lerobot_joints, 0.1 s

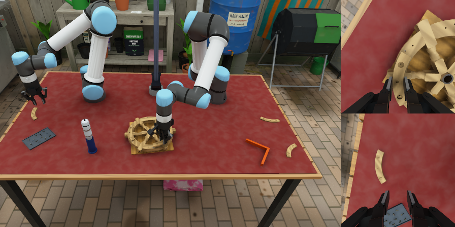R joints -74 -17 139 121 90 -92, 273 -676 124, -1 1 -100, -31 95 1, 37. L joints 26 23 104 128 90 155, 524 47 76, 1 0 -100, -77 -63 0, 22. Camera 1388 25 1001, -76 5 -65, 3 100 4
{"right_j1.pos": -73.7, "right_j2.pos": -17.0, "right_j3.pos": 138.5, "right_j4.pos": 120.8, "right_j5.pos": 89.5, "right_j6.pos": -91.5, "right_grip.pos": 44, "left_j1.pos": 25.9, "left_j2.pos": 23.2, "left_j3.pos": 104.2, "left_j4.pos": 127.6, "left_j5.pos": 90.2, "left_j6.pos": 155.2, "left_grip.pos": 26}

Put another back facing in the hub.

{"right_j1.pos": -77.7, "right_j2.pos": -10.6, "right_j3.pos": 137.1, "right_j4.pos": 126.7, "right_j5.pos": 90.1, "right_j6.pos": -96.6, "right_grip.pos": 44, "left_j1.pos": 25.9, "left_j2.pos": 23.3, "left_j3.pos": 104.1, "left_j4.pos": 127.5, "left_j5.pos": 90.3, "left_j6.pos": 155.2, "left_grip.pos": 11}
